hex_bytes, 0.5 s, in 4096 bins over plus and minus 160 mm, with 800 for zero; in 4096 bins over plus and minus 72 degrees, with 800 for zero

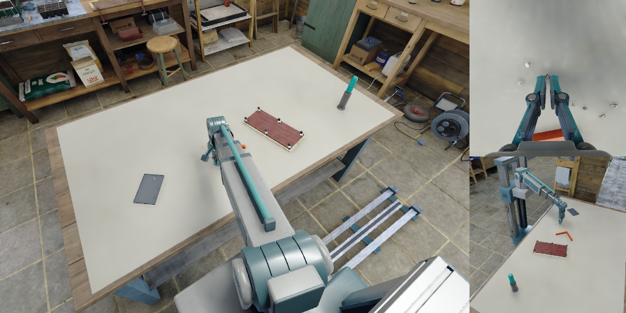R -81 870 631, -4 100 -7, -88 0 47, 5. Base. Camera 902, 0 79 61, 100 0 0

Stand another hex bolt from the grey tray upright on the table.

7FA80581F800800800FF5800800800
